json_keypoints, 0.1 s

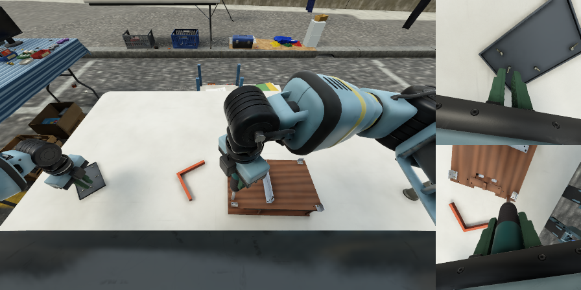R 335 -50 246, 1 -1 -100, -86 -51 0, 33. L 413 514 39, -1 0 -100, 99 -15 -1, 11. Base. Camera 154 0 613, 62 0 -78, 0 -100 0
{"right": {"points": [334.6, -48.8, 366.0, 358.1, -36.4, 246.0, 312.8, -63.1, 246.0]}, "left": {"points": [414.7, 513.9, 159.4, 428.7, 511.9, 39.3, 397.7, 516.6, 39.7]}, "base": [0.0, 0.0, 0.000]}

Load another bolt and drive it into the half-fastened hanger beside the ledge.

{"right": {"points": [334.5, -48.8, 377.0, 344.0, -44.7, 257.0, 326.8, -54.8, 257.0]}, "left": {"points": [414.5, 513.9, 159.6, 428.6, 511.9, 39.4, 397.6, 516.6, 39.8]}, "base": [-0.1, 0.2, 0.000]}
